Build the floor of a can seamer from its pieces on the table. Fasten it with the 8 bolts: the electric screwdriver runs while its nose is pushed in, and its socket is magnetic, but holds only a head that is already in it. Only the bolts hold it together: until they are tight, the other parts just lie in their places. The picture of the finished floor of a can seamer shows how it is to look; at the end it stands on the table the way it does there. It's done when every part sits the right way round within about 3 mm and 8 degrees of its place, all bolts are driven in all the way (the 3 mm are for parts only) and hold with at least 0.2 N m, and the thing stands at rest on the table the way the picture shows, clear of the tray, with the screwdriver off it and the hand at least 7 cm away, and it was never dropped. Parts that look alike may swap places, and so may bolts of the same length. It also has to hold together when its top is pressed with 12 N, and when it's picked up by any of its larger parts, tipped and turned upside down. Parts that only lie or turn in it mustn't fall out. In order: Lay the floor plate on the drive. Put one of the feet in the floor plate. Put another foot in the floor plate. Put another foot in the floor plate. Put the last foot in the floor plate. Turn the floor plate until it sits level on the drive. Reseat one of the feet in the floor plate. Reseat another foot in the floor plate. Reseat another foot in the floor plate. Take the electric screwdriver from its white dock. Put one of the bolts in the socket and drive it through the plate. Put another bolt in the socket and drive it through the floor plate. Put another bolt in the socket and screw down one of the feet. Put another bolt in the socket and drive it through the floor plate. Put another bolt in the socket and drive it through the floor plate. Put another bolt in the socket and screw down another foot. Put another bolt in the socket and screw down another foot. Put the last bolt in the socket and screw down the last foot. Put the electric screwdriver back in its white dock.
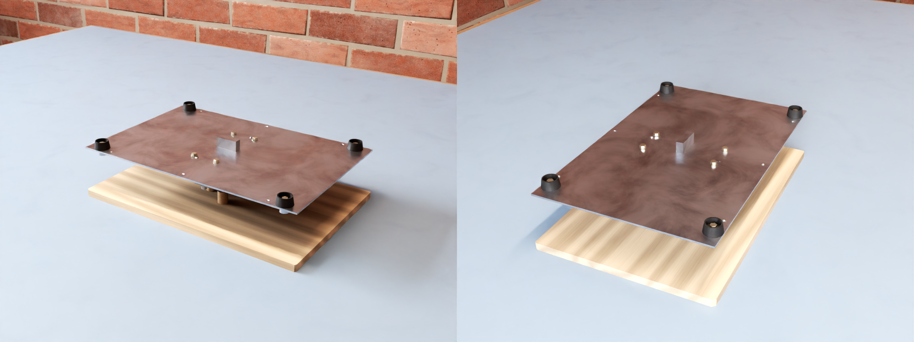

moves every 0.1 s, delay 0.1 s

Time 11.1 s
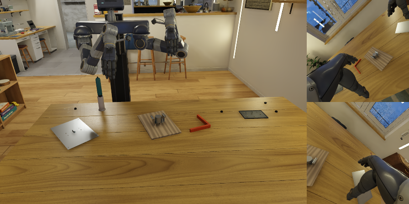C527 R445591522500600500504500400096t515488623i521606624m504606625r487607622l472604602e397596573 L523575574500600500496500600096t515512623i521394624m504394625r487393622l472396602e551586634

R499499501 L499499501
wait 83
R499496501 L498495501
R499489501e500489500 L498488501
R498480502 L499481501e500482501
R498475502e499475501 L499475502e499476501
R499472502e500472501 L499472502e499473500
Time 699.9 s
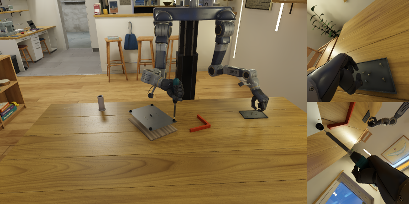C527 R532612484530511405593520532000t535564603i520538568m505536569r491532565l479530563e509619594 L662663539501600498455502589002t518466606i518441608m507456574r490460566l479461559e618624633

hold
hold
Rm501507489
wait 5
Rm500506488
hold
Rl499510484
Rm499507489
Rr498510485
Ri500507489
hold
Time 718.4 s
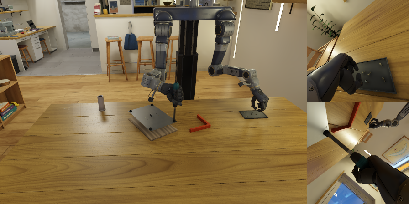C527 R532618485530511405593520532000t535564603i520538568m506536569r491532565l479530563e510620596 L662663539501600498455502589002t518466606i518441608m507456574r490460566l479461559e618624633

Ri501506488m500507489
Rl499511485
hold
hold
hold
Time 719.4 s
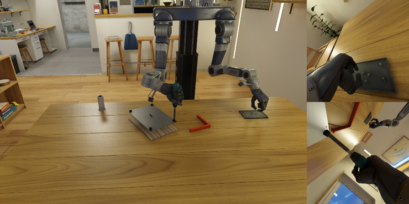C527 R532618485530511405593520532000t535564603i520538568m505536569r491532565l479530563e510620596 L662663539501600498455502589002t518466606i518441608m507456574r490460566l479461559e618624633

hold
hold
Ri501507489
hold
Rm500507489
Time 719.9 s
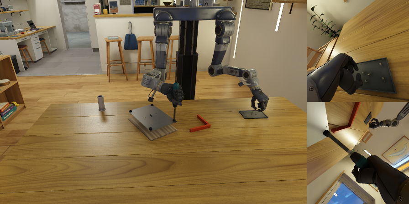C527 R532618485530511405593520532000t535564603i520538568m505536569r491532565l479530563e510620596 L662663539501600498455502589002t518466606i518441608m507456574r490460566l479461559e618624633

hold
hold
Rm501506489
Ri502506488
hold
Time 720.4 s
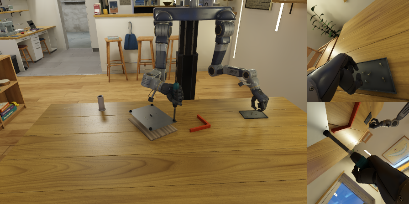C527 R532618485530511405593520532000t535564603i520538568m506536569r491532565l479530563e510620596 L662663539501600498455502589002t518466606i518441608m507456574r490460566l479461559e618624633

hold
hold
Rl498510485
hold
Ri501507489
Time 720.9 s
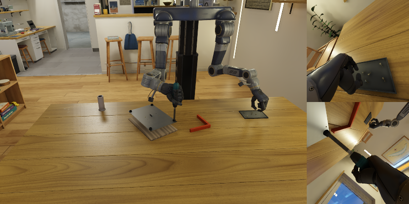C527 R532618485530511405593520532000t535564603i520538568m506536569r491532565l478530563e510620596 L662663539501600498455502589002t518466606i518441608m507456574r490460566l479461559e618624633

Rl499511485
hold
hold
Ri500507488m500506488
hold
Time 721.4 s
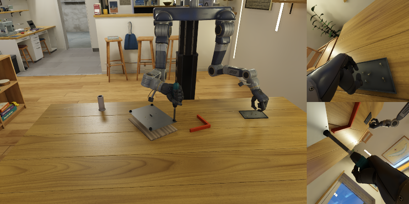C527 R532618485530511405593520532000t535564603i520538568m506536569r491532565l479530563e510620596 L662663539501600498455502589002t518466606i518441608m507456574r490460566l479461559e618624633

hold
hold
hold
hold
hold
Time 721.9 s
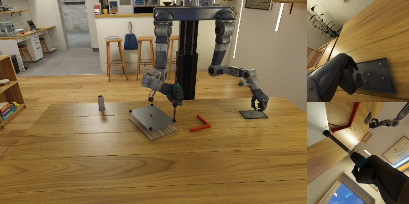C527 R532618485530511405593520532000t535564603i520538568m506536568r491532565l478530563e510620596 L662663539501600498455502589002t518466606i518441608m507456574r490460566l479461559e618624633

Rm499507489
L499503499500498500500
L498509496501495500500
Rr500510486 L497513495501495500500
Ri501506488l500511485 L498513495500496500500
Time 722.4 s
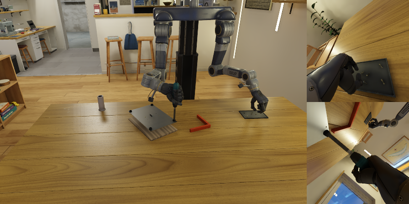C527 R532618485530511405593519532000t535564603i520538568m505536569r491532565l478530563e510620596 L661666538500600499451501587002t518466606i518441608m507456574r490460566l479461559e618624632

Rm500507489 L499511498
L499508500
L499506501
hold
Rm501506489
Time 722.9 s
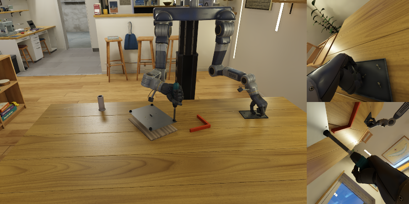C527 R532618485530511405593520532000t535564603i520538568m505536569r491532565l479530563e510620596 L661670537500600499449501586002t518466606i518441607m507456574r490460566l479461559e618624632

Rr499510485l499511485
Lt500495500i501504500
hold
Li500504500
Li500504500
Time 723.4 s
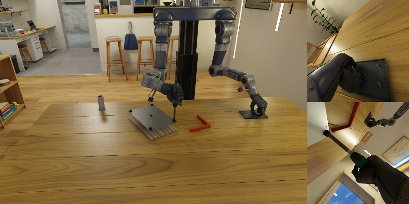C527 R532618485530511405593519532000t535564603i520538568m506536569r491532565l479530563e510620596 L661670537500600499449501586000t518461606i519445607m507456574r490460566l479461559e618624632

Rl498510485 Li500504500
L500500501t500498500
Ri501507489 L500499501t500501500i500499500
Rm500506488 L500497501t500498499i500501499m500500499r500500499l500500499
Rl499511485 L500494501t501497498i501503498m500500497r500500497l500500497
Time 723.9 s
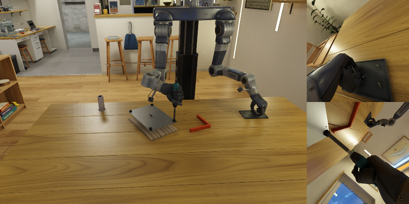C527 R532618485530511405593519532000t535564603i520538568m506536569r491532565l478530563e510620596 L661670537500600499449501586000t518461606i519446607m507456574r490460566l479461559e618624632

L500491501i501504498l501500497
L500492501m500500497r500500497
L500495501500499500500t500497499i500503499m500500497r500500497l501499498
Rm499507489 Lm500500497l500500498
Rr498510485 Lm500500497r500500497l500500498
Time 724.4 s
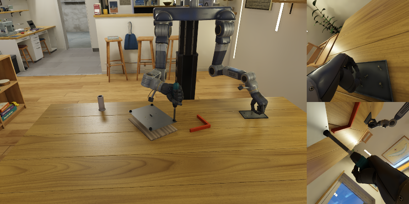C527 R532618485530511405593520532000t535564603i520538568m505536568r491532565l478530563e510620596 L661667537500600499448501586000t518460606i519447608m507456569r490460561l479460555e618624632

Rl499511485 L500500501i501504498m500500497r500499497l500500498
Lt500496498m500500497l500499498
Lm500500497
Rr499510485 Lr500499499l500499499
Rm500506489 Lm500499498l500499499
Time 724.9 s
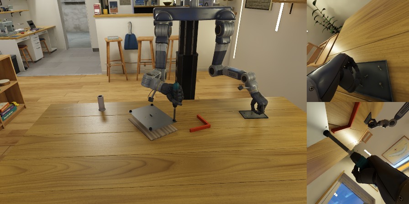C527 R532618485530511405593519532000t535564603i520538568m505536569r490532565l478530563e510620596 L661667537500600499448501586000t518460606i519447608m507456565r490459558l478459553e618624632

Lr500499499
Lr500499499
Rm501507489
Rr500510485
hold
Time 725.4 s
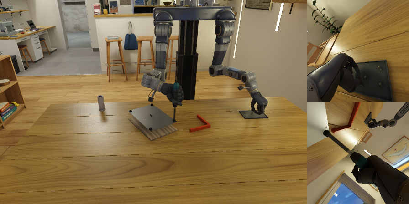C527 R532618485530511405593520532000t535564603i520538568m506536569r491532565l478530563e510620596 L661667537500600499448501586000t518460606i519447608m507455564r490458557l478459552e618624632

hold
hold
Ri502506488
hold
Rr499510485
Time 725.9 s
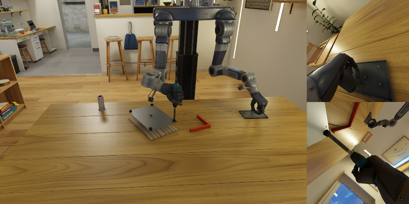C527 R532618485530511405593520532000t535564603i521538568m506536569r491532565l479530563e510620596 L661667537500600499448501586000t518460606i519447608m507455564r490458557l478459552e618624632

hold
Ri501506488
hold
Rm499506488
hold
